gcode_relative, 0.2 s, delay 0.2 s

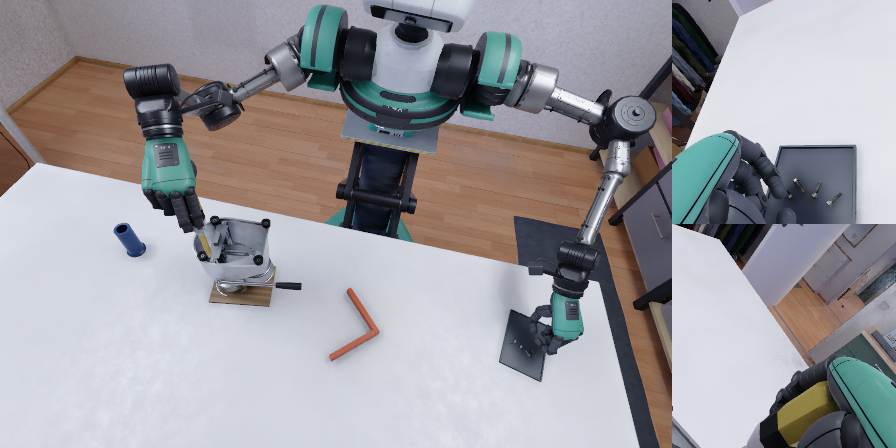R 593 -305 341, 16 4 -99, 86 49 16, 27, tips 15 23 124, 24 65 125, 6 65 125, -10 44 56, -22 42 51. L 518 430 34, 6 -18 -98, -94 -33 0, 2, tips 18 -35 106, 18 -60 108, 6 -43 74, -10 -40 66, -21 -39 60. Base. Camera 925 -1 851, -60 -9 -80, -22 97 5

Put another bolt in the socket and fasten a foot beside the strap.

T1 G91 G1 X0.0 Y0.0 Z0.0 A0.0 B0.0 C0.0 S11.5
T2 G91 G1 X1.1 Y-2.4 Z1.1 A0.5 B0.1 C7.6 S1.5
